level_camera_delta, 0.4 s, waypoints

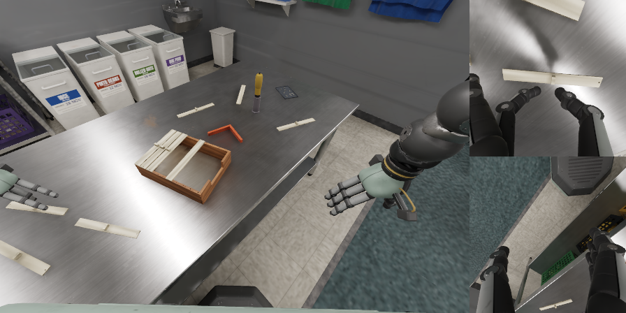R 333 448 230, 0 100 0, -100 0 2, 126, tips 0 -75 145, 23 74 147, 0 74 147, -23 74 147. L -718 571 306, 0 100 0, -99 0 11, 22, tips 0 21 145, 23 -103 129, 0 -19 146, -23 -103 129. Base. Camera 641, 0 75 66, 100 0 0

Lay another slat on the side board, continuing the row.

R500500500500500500500i500500500m500500500r500500500 L488548502500502501501t500500500i500500500m500499500r500500500 B500500500
